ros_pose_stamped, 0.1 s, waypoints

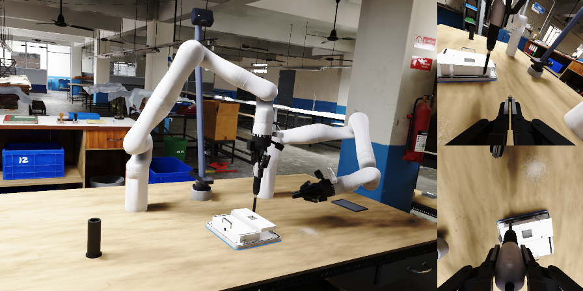R 353 66 224, 0 -1 -100, 99 -17 0, 34. L 360 276 111, -48 -82 -31, -86 38 33, 2. Camera 1456 -725 551, -86 47 -18, 47 88 8
right_pose: {position: {x: 0.3528, y: 0.0656, z: 0.2240}, orientation: {x: 0.764, y: 0.645, z: -0.004, w: 0.004}}
right_gripper: {position: 0.0342}
left_pose: {position: {x: 0.3596, y: 0.2761, z: 0.1111}, orientation: {x: 0.522, y: -0.620, z: 0.196, w: 0.553}}
left_gripper: {position: 0.0024}

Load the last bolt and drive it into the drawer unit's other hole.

right_pose: {position: {x: 0.3529, y: 0.0656, z: 0.2240}, orientation: {x: 0.767, y: 0.642, z: 0.002, w: 0.002}}
right_gripper: {position: 0.0000}
left_pose: {position: {x: 0.3434, y: 0.2150, z: 0.1109}, orientation: {x: 0.412, y: -0.629, z: 0.299, w: 0.588}}
left_gripper: {position: 0.0026}
